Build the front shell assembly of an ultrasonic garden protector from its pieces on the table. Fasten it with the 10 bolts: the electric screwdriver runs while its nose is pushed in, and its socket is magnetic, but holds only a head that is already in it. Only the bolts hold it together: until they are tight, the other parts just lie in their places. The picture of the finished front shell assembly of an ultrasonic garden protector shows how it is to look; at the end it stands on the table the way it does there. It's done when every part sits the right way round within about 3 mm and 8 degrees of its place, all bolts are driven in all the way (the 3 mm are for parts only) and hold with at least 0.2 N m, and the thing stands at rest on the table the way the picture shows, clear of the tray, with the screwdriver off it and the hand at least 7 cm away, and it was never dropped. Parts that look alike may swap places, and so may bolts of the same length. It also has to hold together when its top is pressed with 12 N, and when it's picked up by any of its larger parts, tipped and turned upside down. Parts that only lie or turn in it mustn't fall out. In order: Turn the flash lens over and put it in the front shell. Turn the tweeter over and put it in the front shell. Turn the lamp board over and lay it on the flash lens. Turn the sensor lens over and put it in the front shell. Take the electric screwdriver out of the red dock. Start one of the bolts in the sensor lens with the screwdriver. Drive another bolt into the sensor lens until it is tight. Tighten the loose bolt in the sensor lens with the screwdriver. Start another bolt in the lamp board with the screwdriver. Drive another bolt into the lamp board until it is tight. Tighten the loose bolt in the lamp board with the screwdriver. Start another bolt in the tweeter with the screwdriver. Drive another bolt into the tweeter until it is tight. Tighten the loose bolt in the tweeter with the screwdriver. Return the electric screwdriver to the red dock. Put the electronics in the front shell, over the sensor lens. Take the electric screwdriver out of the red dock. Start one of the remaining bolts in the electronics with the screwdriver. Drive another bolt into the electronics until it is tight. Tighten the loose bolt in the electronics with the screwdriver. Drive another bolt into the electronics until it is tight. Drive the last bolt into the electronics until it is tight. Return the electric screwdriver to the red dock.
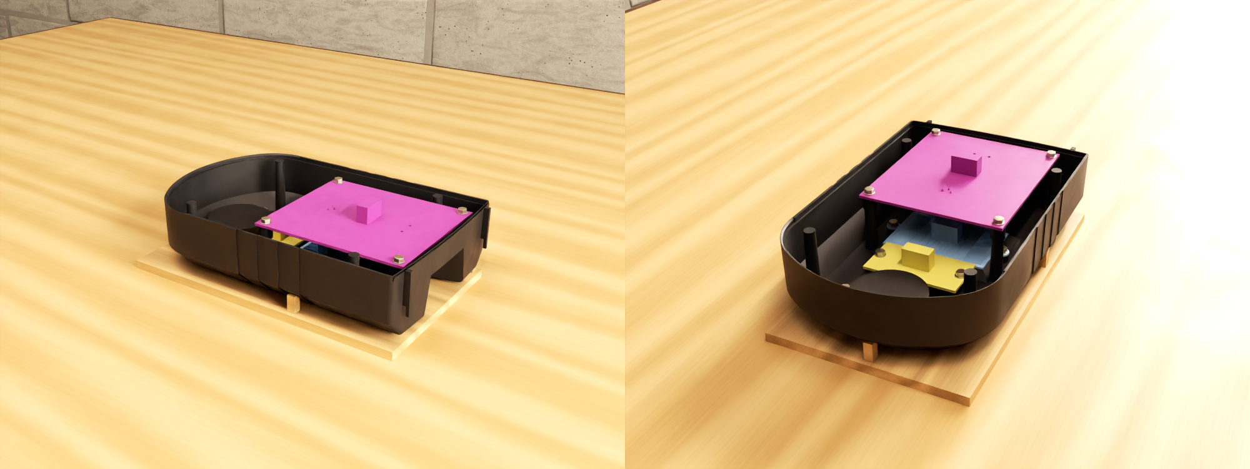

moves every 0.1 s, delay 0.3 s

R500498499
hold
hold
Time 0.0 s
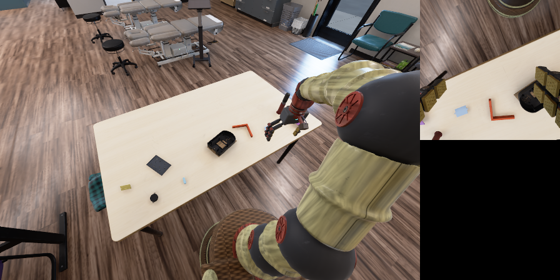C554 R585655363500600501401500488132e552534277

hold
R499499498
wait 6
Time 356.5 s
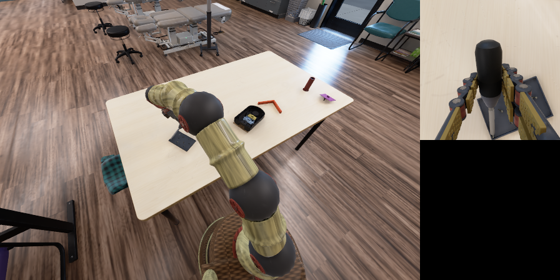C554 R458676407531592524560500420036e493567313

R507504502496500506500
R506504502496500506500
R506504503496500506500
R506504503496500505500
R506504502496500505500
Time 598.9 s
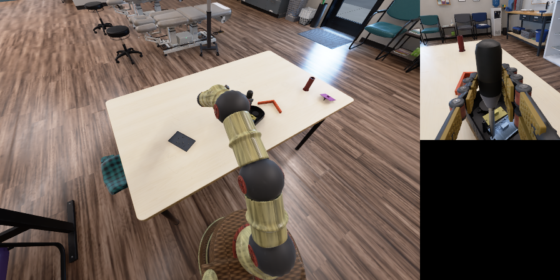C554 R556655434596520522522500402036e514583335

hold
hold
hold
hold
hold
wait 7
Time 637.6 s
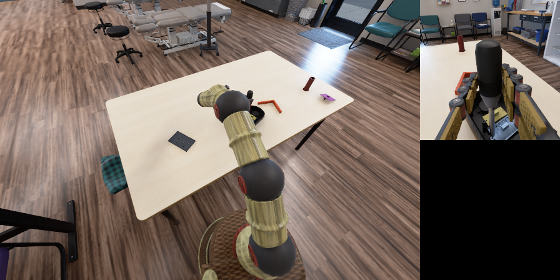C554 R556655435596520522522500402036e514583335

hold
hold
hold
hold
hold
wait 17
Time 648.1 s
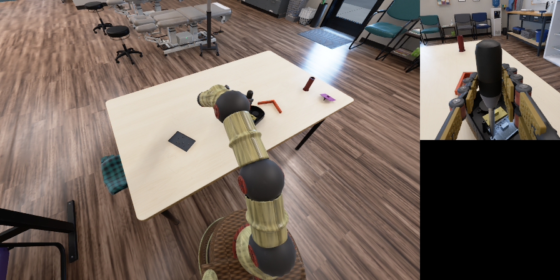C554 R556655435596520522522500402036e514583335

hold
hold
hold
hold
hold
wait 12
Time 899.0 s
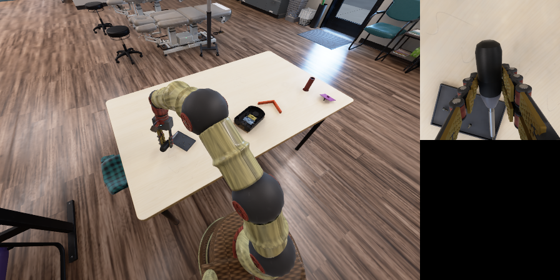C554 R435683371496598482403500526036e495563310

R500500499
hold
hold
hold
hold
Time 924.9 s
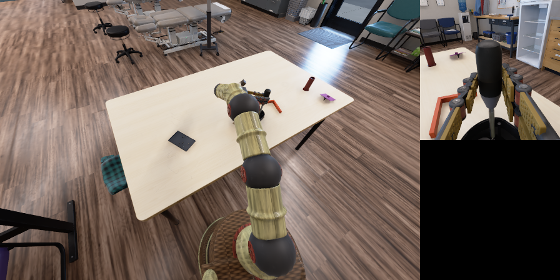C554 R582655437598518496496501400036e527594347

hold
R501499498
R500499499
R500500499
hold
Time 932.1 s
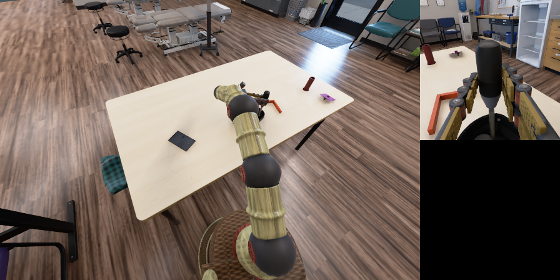C554 R582657437598517496496501400036e526596347

hold
R502501499
R502502500
hold
R501502499
hold
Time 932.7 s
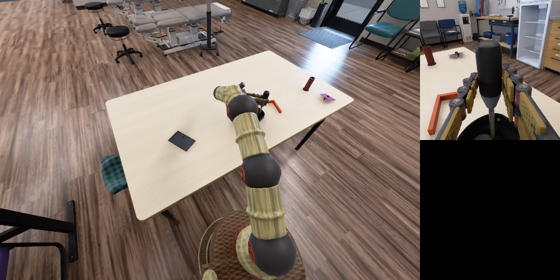C554 R582658437599517496496501400036e526596348

hold
hold
hold
hold
hold
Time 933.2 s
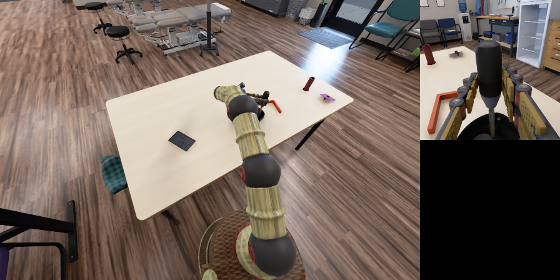C554 R582658437598517496496501400036e526597348

hold
hold
hold
hold
hold
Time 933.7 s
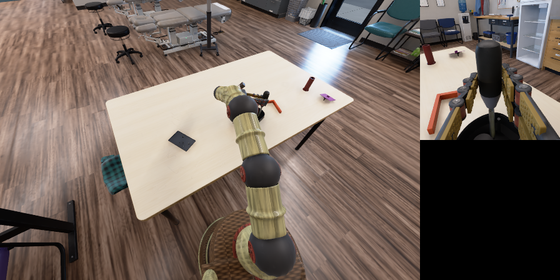C554 R582658437598517496496501400036e526597348

hold
hold
hold
hold
hold
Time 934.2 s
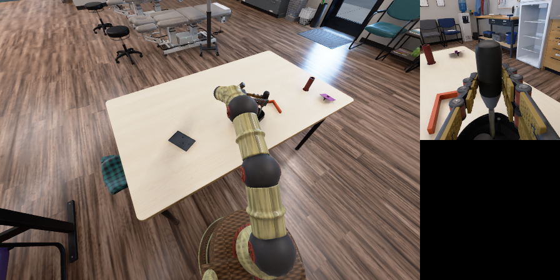C554 R582658437598517496496501400036e526597348

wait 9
R501501499
R501502499
hold
hold
hold
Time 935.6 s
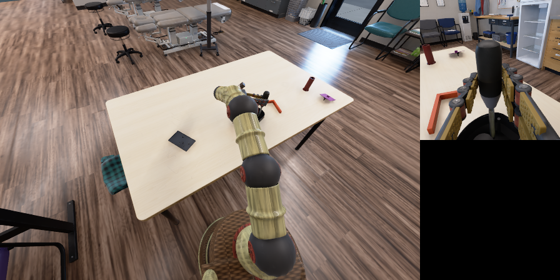C554 R582658437598517496496501400036e526597348

hold
hold
hold
hold
hold
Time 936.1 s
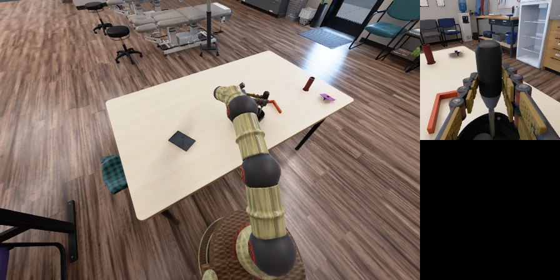C554 R582658437598517496496501400036e526597348

hold
hold
hold
hold
hold
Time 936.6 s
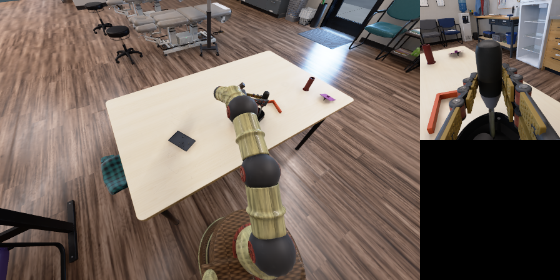C554 R582658437598517496496501400036e526597348

hold
hold
hold
hold
hold
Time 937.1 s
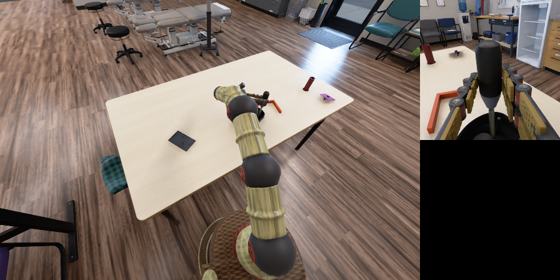C554 R582659437598517496496501400036e526597348

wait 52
R501499498
R501498498
R504497498500500503500
R508498498500500506500
R514499497501500511500
R519499496502500514500
R523500496502500517500
R525502496502500518500
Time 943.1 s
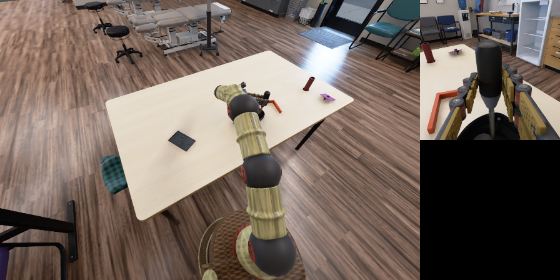C554 R583658437598521496496501400036e527595347

R525504496502500518500
R524505496502500517500
R521505496502500515500
R518505497502500512500
R513503497501500509500
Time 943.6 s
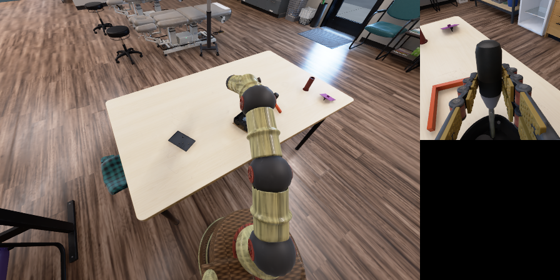C554 R592660436589546497495503400036e537582341

R509501498501500505500
R506495498
R506487497
R510477497500500500500
R513470497
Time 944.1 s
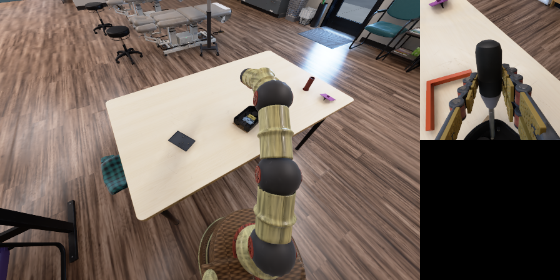C554 R601663434575567499494505400036e544576338

R512471497
R508478497
R501487497
R494492496501502500500
R484495491502504502500
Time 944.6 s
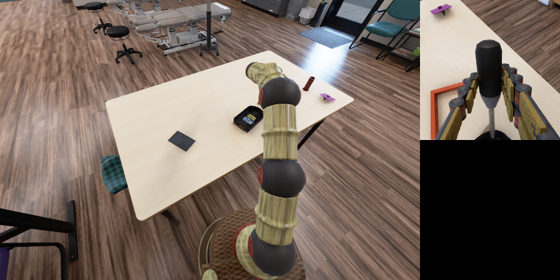C554 R606654434574567499494505400036e547572335

R476494486503505503500
R467493481503507504500
R460493477503509506500
R454493476503511507500
R452493475504512506500
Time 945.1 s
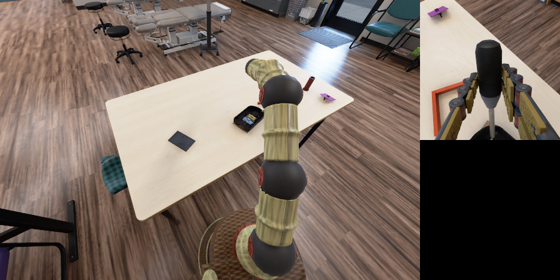C554 R602651430573569498490507401036e545568332

R451494474503513506500
R451495473503513506500
R451496473503513506500
R451496473503513506500
R451496473502513506500
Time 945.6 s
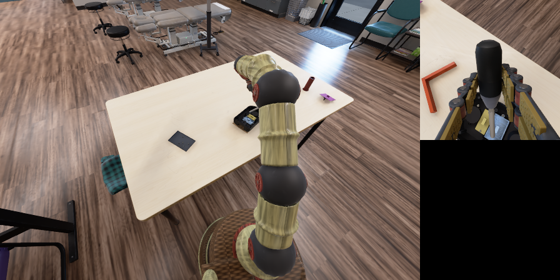C554 R580649419564576490471512405036e538561326

R451496473502513506500
R452498473501514505500
R452498473501514505500
R451501474501514505500
R452501473501514505500
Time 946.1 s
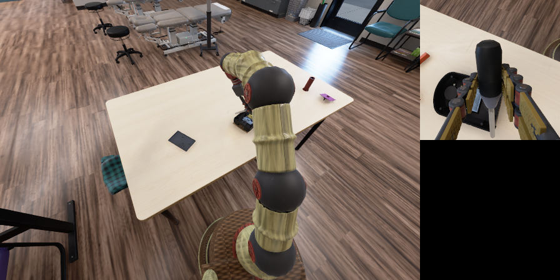C554 R555648406554582482450513414036e531556320

R452502473500514505500
R452503473500514504500
R452504474500514504500
R452505473499514503500
R452505473499514503500
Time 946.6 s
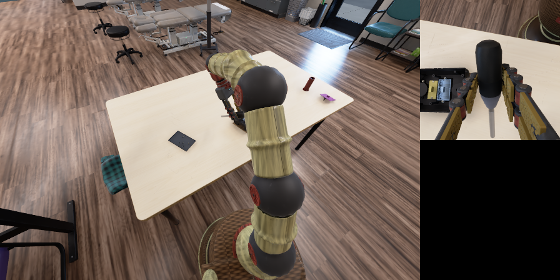C554 R530649393542587473431511429036e525554316

R452507473499515503500
R451507474498515503500
R451508474498514503500
R451509474498514503500
R451510473497514503500
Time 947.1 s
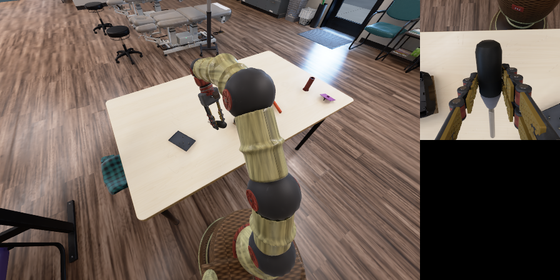C554 R506652380531588464415508447036e518553313

R452510473497514502500
R453510474497514501500
R454510474496514501500
R455511475496513502500
R459511478496512502500
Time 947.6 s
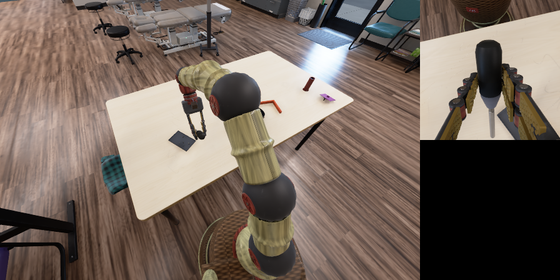C554 R481658368518587455405504469036e510555313

R464510480497511501500
R472509484497509501500
R480509488498506501500
R489507494499504501500
R495505497
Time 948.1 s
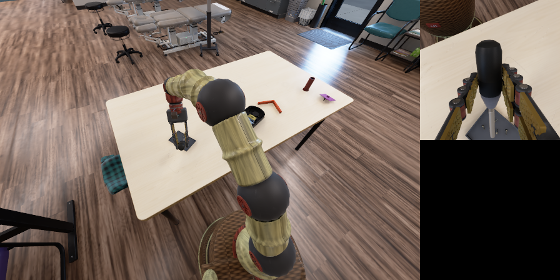C554 R459664356507585447401502490036e503559312

hold
hold
R501497500500500500500
hold
hold
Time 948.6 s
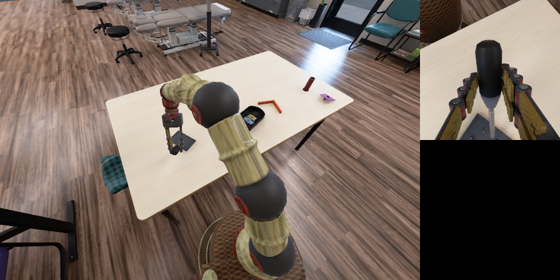C554 R453668353503584445400501496036e501561313

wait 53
R500498499
R499499499
R498500500
R497501500
R497501501
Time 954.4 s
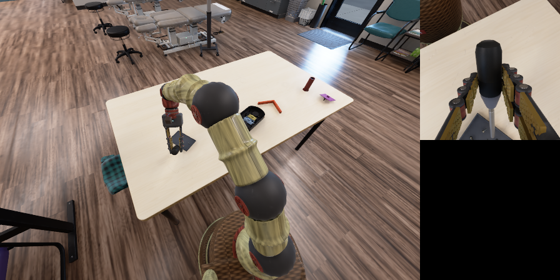C554 R453668353503584445400501496036e501561313

R497501500500501500500
R498501500
R499502500
R501502500
R501502500
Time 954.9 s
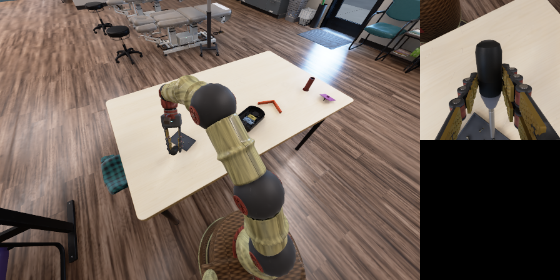C554 R451670354503584445400501496036e500562314

R501501500
R501501500
R501501500
R501497499
hold
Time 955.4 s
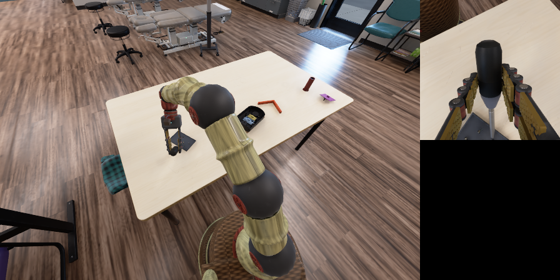C554 R450672354503583445400501497036e499564315

hold
hold
hold
hold
hold
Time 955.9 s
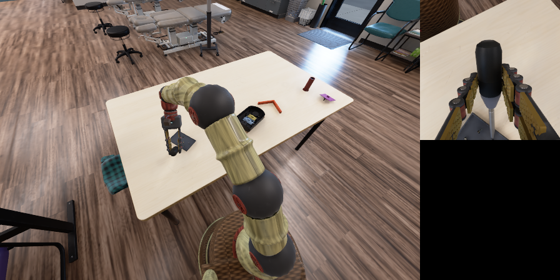C554 R450672354503584445400501497036e499564315

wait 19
R501497500
R501496501
R501495502
R501495503
R501495504
R501497504
R501499503
R501501502
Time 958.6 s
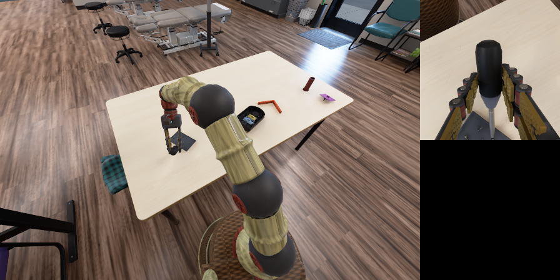C554 R450671355503584445400501497036e499564315

R501501503
R500500504500501500500
R498499506500502501500
R495499509500504501500
R493499511500505500500
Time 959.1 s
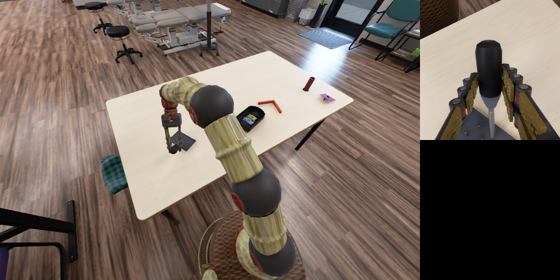C554 R450672357503584445400501497036e499565317

R492499512499506500500
R491499512499506500500
R491499512499506500500
R491499512499506500500
R492499512499506501500
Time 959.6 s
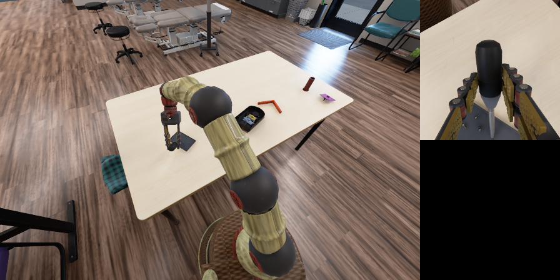C554 R447672362499584446400501503036e498568320

R492499512499506501500
R492499512499506501500
R491499512499506501500
R492498512499506501500
R493498511499505501500
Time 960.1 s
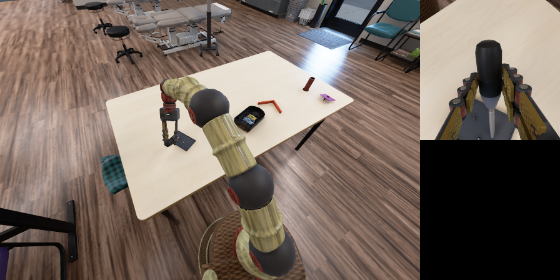C554 R442673369493584447401501514036e497573324

R494498509499504501500
R496498506499503500500
hold
hold
R501498499499500501500
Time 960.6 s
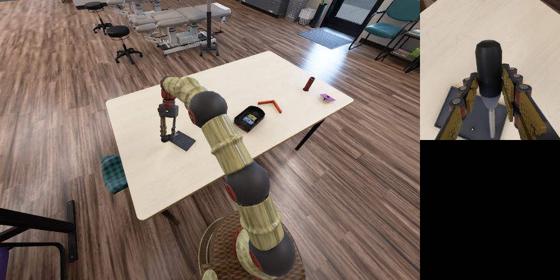C554 R437673375488584448403501523036e496577327

hold
hold
hold
hold
hold
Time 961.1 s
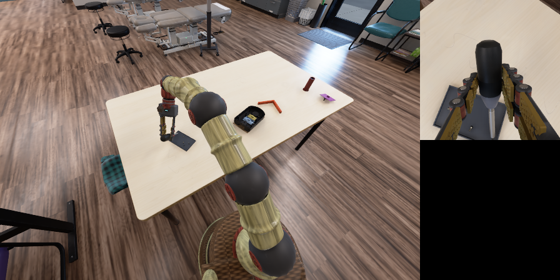C554 R437673376487584448403501525036e496578328

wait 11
R500499500
R499498502499501501500
R498498504499502501500
R498498505499503501500
R499497504499502500500
R501496502
R503496502
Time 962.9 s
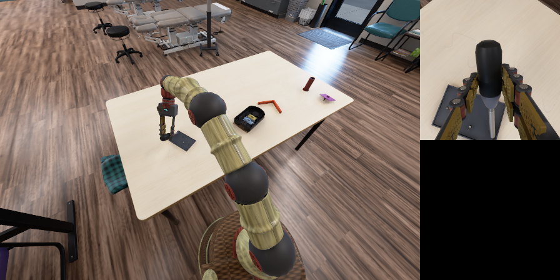C554 R436672378487584448403501526036e496579328

R504496502
R502496500501500500500
R500498497502500500500
R500500494505500499500
R501503493506500499500
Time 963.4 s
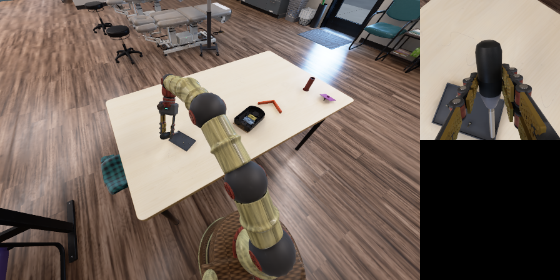C554 R436672379486584447404501528036e496580329

R501503493507500498500
R500504494507500498500
R499504494507500498500
R500504493507500498500
R500503493507500499500
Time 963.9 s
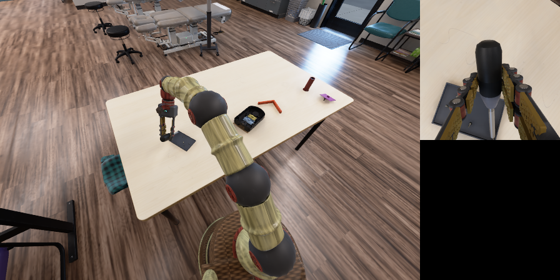C554 R436674377487588454404501528036e496575325

R500503493506500499500
R500504493506500498500
R499504494507500498500
R500504494507500498500
R500503494507500498500
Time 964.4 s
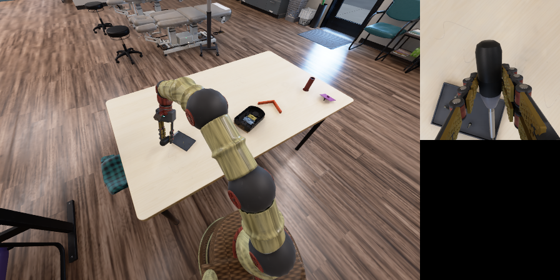C554 R435678375490593465404500528036e496569319

R501503493507499498500
R500503493507500499500
R500504493506500499500
R500504494506500498500
R500503496
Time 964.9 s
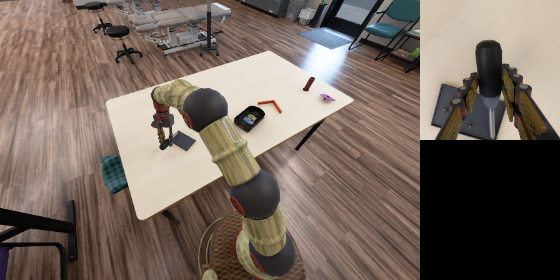C554 R435681372494597476404501528036e495565313

R500502497503500499500
R501501499
hold
R501498499
hold
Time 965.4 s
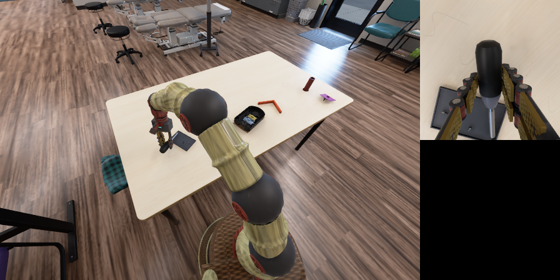C554 R434684370496599484404501528036e494563309

hold
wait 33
R501498500
R501498501
R501498502
R501498503499500501500
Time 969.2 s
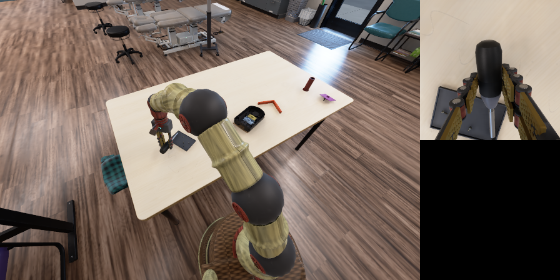C554 R434685370496599485404500528036e494563309

R501498503
R501499503
R501499503
R502499503
R503499504
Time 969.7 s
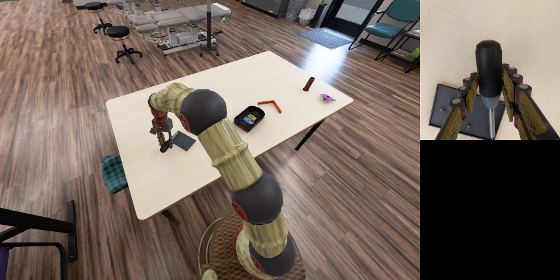C554 R434685372496599486404500528036e494563310

R503499505
R503499505
hold
R502499503
hold
